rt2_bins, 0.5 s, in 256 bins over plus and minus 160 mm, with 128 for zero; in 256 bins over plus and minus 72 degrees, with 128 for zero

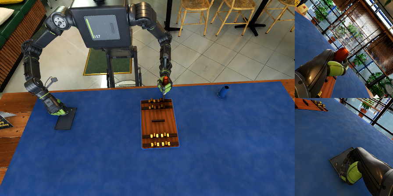R 415 -284 19, -12 22 -97, 89 46 0, 2, tips 17 35 106, 18 59 108, 6 43 74, -10 40 66, -22 40 59. L 410 278 186, 68 -73 6, -72 -69 -12, 0, tips 35 -64 102, 20 -37 68, 5 -36 68, -9 -32 64, -22 -31 61. Base. Camera 860 225 824, -53 0 -85, 4 100 -2

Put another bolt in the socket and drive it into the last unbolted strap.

0 132 126 127 128 129 187 252 128 128 128 128 128 128 128 128 128 128 128 128 128 128 128 128 128 128 128 128 128 255 128 128 128 128 128 128 128 128 128 128 128 128 128 128 128 128 128 128
